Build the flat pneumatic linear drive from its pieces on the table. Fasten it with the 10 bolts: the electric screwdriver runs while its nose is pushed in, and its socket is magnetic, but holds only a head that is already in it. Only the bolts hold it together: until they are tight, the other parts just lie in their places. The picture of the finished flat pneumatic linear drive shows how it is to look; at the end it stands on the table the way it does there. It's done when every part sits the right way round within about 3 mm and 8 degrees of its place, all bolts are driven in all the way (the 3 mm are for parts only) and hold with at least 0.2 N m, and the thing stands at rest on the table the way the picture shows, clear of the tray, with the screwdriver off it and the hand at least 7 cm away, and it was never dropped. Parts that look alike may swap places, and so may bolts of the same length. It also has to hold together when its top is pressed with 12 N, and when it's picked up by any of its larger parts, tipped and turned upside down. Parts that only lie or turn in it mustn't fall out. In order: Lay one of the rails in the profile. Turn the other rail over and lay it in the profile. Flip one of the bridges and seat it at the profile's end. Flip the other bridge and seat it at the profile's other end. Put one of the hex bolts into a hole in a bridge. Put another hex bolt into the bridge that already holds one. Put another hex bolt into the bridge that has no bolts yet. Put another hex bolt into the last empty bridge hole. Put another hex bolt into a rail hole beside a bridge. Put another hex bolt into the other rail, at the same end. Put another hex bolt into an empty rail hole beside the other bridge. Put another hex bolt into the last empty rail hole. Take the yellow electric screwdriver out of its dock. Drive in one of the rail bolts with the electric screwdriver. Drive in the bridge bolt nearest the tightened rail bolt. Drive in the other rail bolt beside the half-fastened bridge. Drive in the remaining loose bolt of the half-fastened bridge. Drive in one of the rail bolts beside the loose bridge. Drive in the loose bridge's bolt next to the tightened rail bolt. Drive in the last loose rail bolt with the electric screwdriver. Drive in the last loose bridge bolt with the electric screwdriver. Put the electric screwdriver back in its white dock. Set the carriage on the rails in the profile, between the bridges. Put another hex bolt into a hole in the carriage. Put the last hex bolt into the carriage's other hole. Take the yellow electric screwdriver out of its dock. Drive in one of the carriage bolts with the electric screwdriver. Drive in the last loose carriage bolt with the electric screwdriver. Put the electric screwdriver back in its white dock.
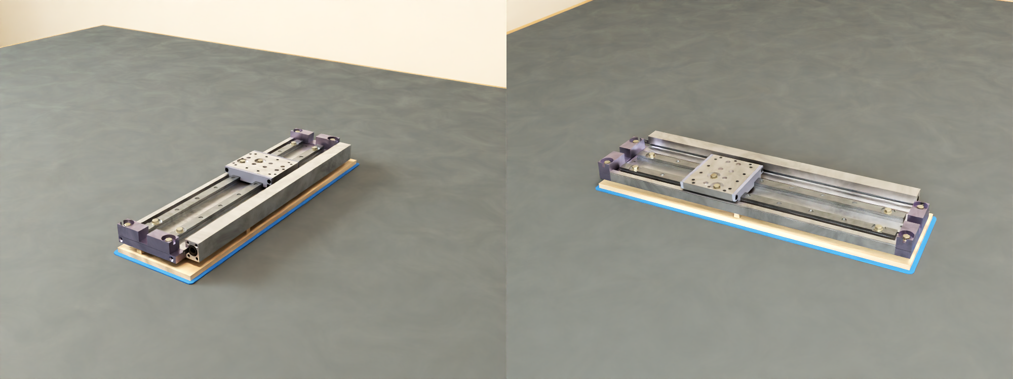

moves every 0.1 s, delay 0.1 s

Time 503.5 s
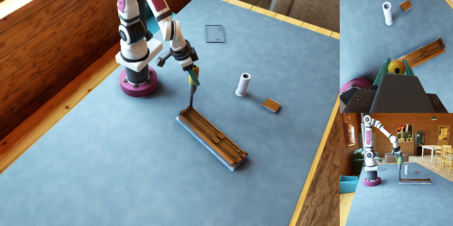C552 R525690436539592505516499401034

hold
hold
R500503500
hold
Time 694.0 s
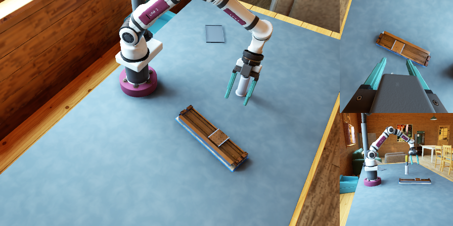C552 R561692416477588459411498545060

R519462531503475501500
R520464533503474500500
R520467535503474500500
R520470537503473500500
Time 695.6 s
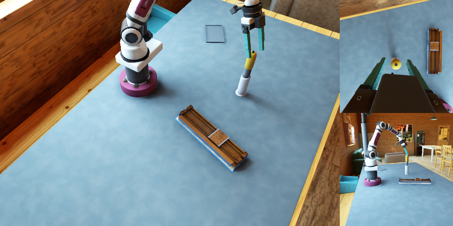C552 R582677459522592468420499440060

hold
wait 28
R500503499
R500508499
R500515499
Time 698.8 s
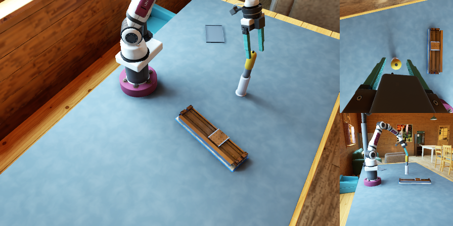C552 R582678459522592469420499440060

R500521500
R500524500
R500525500
R500522500
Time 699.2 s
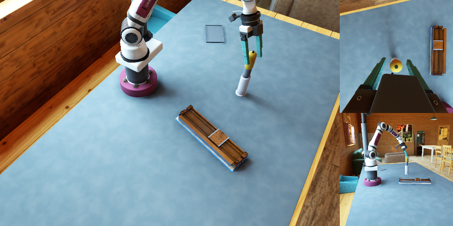C552 R582688459522592468420499440060

R500519500
R500513501
R499508501500500500460
R500504500500500500460
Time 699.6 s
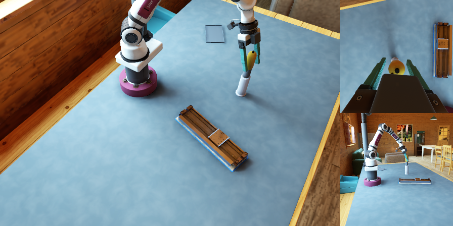C552 R582694459522592468420499440060

R500501500500500500460
R500500500501500500460
R500500500501500500464
hold
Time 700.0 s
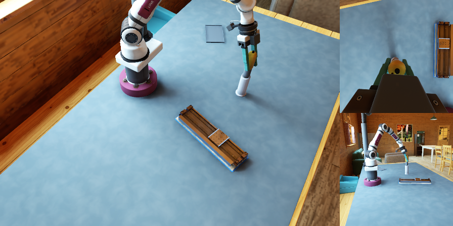C552 R582695459522592469420499440034

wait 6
R500499500
R500496500
R500490500
R500479500
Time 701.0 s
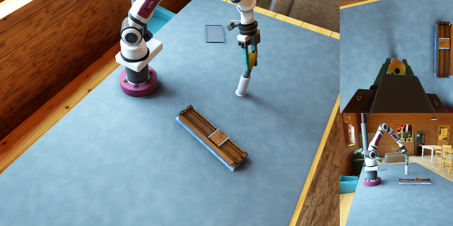C552 R582695459522593469420499440034

R500469500
R500460500499500500500
R500455500
R501456500
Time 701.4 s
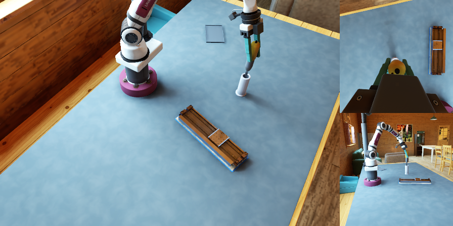C552 R581681459522592469420499440034

R501459500500500500500
R500469500
R500480500
R501491499
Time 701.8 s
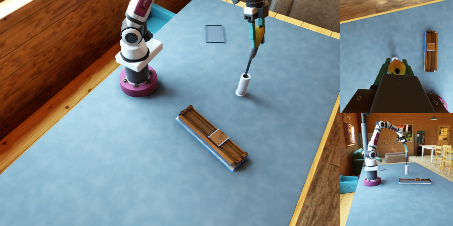C552 R581666459522593469420499440034

hold
R500499500
hold
hold
hold
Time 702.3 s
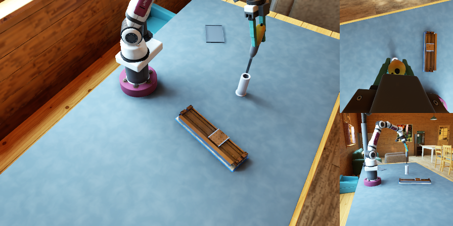C552 R582665459522592469420499440034

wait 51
R499499498
R497499494
R494499488500499500500
R489500478500498500500
R484502469500497500500
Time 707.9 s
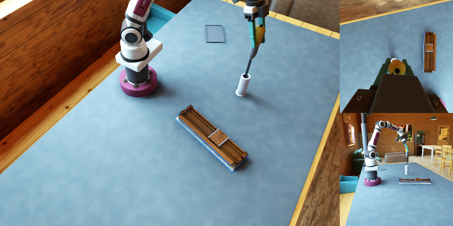C552 R580665456522592469421499439034

R480504461500497500500
R478506457500496501500
R478507456499496501500
R477508455499496501500
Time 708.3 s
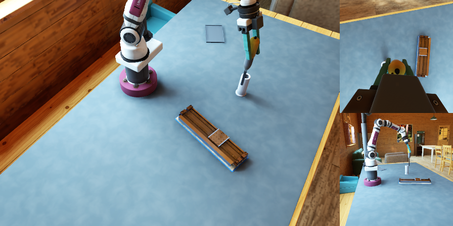C552 R573667441524593471424500435034

R478510455499496500500
R479512456499497500500
R478514458499497501500
R478516459500497501500
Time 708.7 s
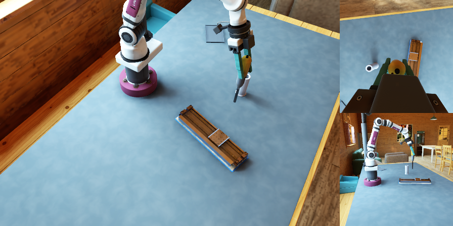C552 R564671422526592472428500431034

R480518461500497501500
R483519465499497500500
R486518473499497500500
R489516481
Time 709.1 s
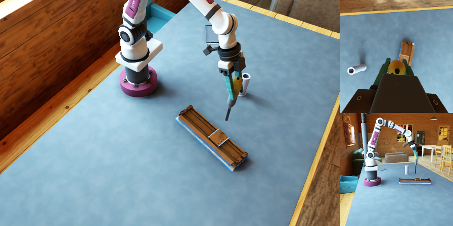C552 R556679406528592474432500427034

R494512490
R498507496
R500503499
hold
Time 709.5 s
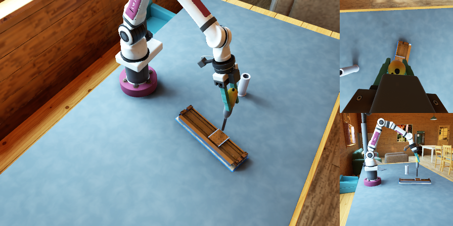C552 R553685401528592474433499426034

R500499500
hold
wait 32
R500502500
R499506499
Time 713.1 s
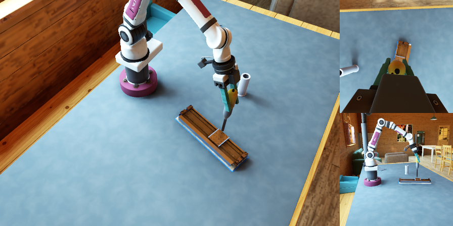C552 R553685401528592474433499426034

R499507499
R500505500
R500504501
R500503501
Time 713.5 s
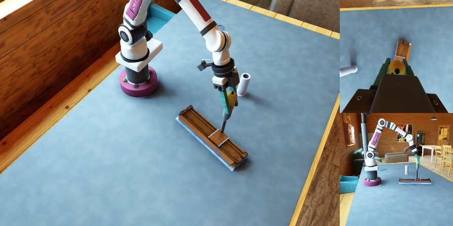C552 R553688400528592473433499426034

hold
R500503500
hold
R499503500
R499504500
